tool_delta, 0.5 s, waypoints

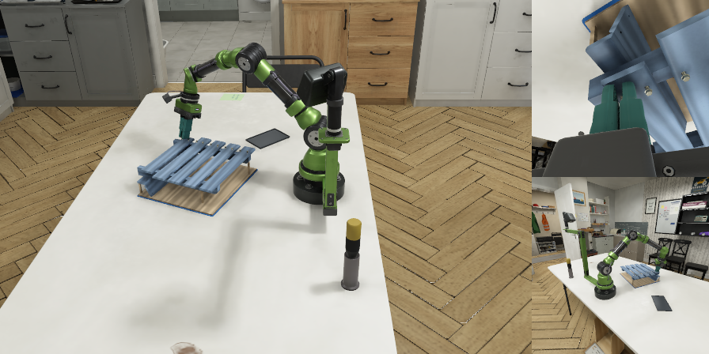R -323 864 1726, -21 95 -21, 71 0 -71, 6. Camera 971, -2 52 85, 100 3 0

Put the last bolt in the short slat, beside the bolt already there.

R500500500500500500515
